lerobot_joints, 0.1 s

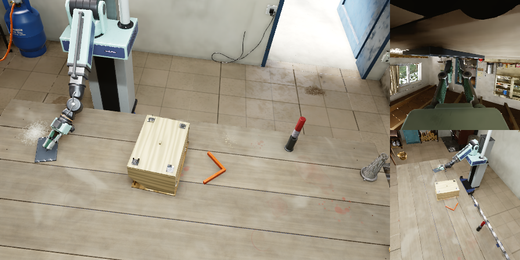R joints -4 55 22 22 -97 -26 -72, 644 -58 30, 79 -39 -47, 40 91 -7, 12. Torso joints 695. Base. Camera 1567 637 1339, -66 -1 -75, -10 99 8
{"j1.pos": -4.0, "j2.pos": 55.1, "j3.pos": 21.9, "j4.pos": 21.9, "j5.pos": -96.8, "j6.pos": -26.3, "j7.pos": -71.9, "grip.pos": 13, "t1.pos": 695.0, "forward.pos": 0.0, "left.pos": 0.0, "turn_left.pos": 0.0}

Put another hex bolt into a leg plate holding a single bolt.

{"j1.pos": -3.9, "j2.pos": 54.7, "j3.pos": 23.6, "j4.pos": 23.6, "j5.pos": -97.5, "j6.pos": -26.5, "j7.pos": -70.4, "grip.pos": 13, "t1.pos": 695.0, "forward.pos": 0.0, "left.pos": 0.0, "turn_left.pos": 0.0}
